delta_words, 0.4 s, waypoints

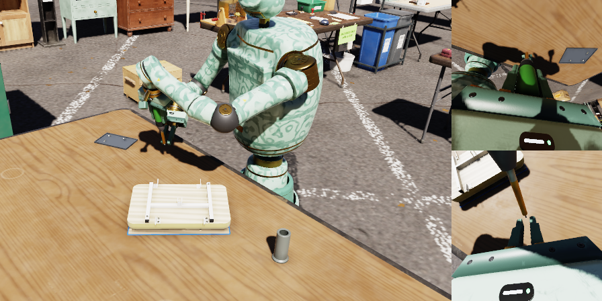R -181 763 1503, -16 67 -73, -97 1 22, 14. L -197 635 1433, 8 93 36, -87 -11 49, 33. Base. Camera 849, 3 47 88, 100 -6 0

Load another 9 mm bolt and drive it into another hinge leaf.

R left 41 up 19 away 46 tipaway 5 cw 13 tipright 13 L right 3 up 5 near 68 tipnear 10 ccw 8 close 10 B500500500
